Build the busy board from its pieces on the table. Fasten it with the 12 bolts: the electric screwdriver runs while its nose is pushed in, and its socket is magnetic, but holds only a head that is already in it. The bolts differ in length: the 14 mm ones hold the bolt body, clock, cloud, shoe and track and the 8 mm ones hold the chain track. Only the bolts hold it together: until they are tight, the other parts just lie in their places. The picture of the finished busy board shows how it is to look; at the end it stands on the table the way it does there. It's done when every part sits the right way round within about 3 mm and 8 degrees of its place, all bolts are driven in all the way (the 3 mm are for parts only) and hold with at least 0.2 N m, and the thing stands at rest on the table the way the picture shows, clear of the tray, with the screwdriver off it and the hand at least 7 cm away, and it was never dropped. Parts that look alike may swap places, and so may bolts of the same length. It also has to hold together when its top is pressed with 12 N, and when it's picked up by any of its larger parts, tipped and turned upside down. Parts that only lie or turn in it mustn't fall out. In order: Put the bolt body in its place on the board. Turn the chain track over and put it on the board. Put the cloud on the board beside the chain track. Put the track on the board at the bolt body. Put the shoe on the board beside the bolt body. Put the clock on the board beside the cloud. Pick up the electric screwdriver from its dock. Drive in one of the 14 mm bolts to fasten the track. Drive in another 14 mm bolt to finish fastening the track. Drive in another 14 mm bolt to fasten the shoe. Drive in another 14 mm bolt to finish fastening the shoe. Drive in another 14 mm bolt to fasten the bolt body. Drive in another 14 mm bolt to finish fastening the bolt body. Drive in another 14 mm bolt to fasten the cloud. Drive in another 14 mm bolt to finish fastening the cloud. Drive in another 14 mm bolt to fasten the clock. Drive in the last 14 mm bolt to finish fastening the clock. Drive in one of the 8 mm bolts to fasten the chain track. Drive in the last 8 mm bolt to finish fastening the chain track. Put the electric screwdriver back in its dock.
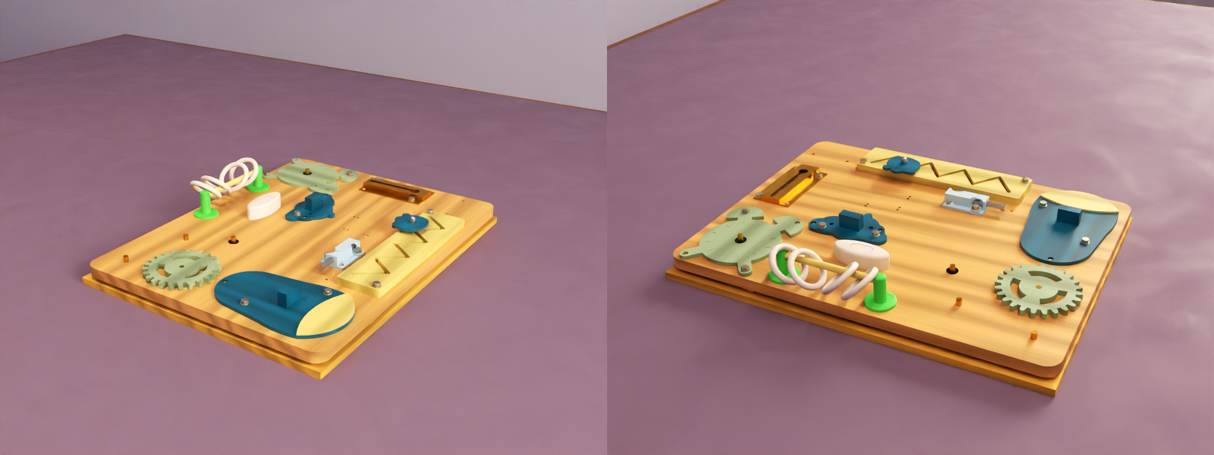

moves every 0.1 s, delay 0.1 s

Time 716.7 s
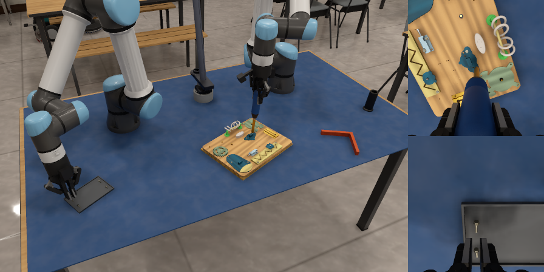C540 R385725441514598487565501576008 L552685532500600501464499593032

hold
hold
hold
hold
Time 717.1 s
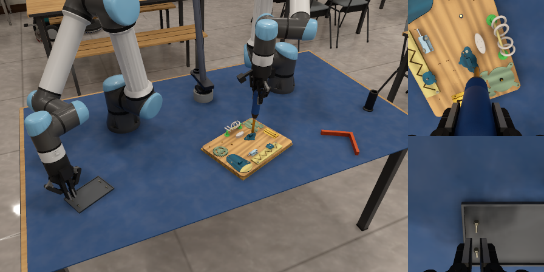C540 R385725441514598487565501576008 L552685531499600501464499593032

L500504500
hold
L500504500
R500503501
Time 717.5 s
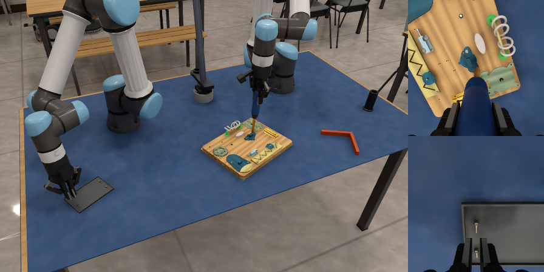C540 R385725441514598487565501576008 L552685531500600501464499593032

R501507501 L500504500
R501508500
R500507499 L500504501
R500505500
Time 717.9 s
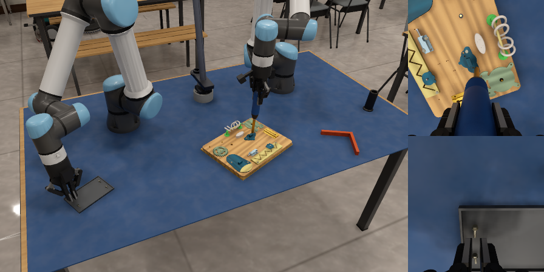C540 R385727441514598487565501576008 L552685531500600501464499593032

R500504500 L500504500
R499503500 L500504500
hold
L500504500
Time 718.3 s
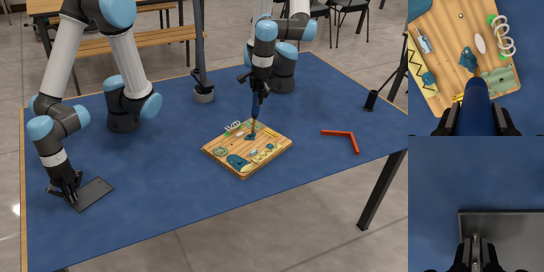C540 R385729441514598487565500576007 L552685531500600501464499593032

R500500500500500500503 L500504500
R500500500500500500503
R500500499499500500497
L500504500
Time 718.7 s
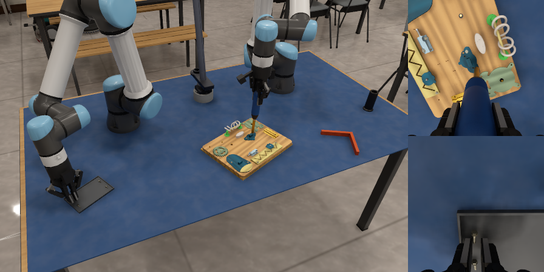C540 R385729442514598487565500576009 L552685531500600501464499593032

hold
R500502501
R500503501 L500504501
hold
